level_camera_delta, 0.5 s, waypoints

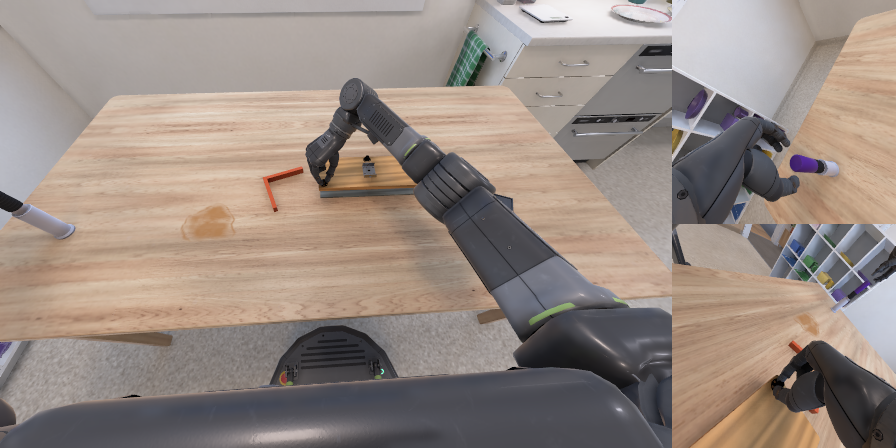R -31 483 452, -2 100 -2, -87 -2 -49, 0, tips 16 37 124, 17 57 125, 6 45 63, -10 43 56, -22 42 51. L -749 280 318, 5 100 -9, 90 -8 -42, 45, tips 14 -17 124, 24 -76 126, 6 -77 126, -10 -40 66, -21 -40 59. Base. Head -3 53. Camera 554, 1 85 53, 100 -1 0

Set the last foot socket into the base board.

R501503500500500500501t501508498i501492497m500500500r500500500l501500500 L500500500500500500499t500500500i500500500m500500500r500500500l500500499 B500500500
